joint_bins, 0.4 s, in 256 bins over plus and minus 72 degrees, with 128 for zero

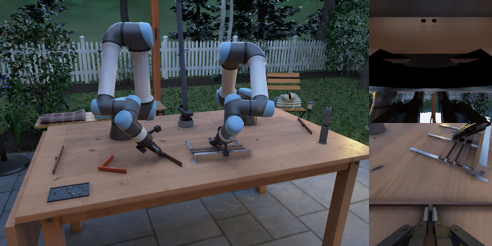R joints -21 10 135 116 61 -139, 416 -285 29, -22 61 -76, 94 35 1, 7. L joints 25 41 83 75 76 12, 423 33 39, -76 10 -64, -13 -99 0, 24. Camera 1639 -570 612, -90 31 -32, 32 95 1

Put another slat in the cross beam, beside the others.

128 127 128 127 128 128 0 128 128 128 128 128 128 77
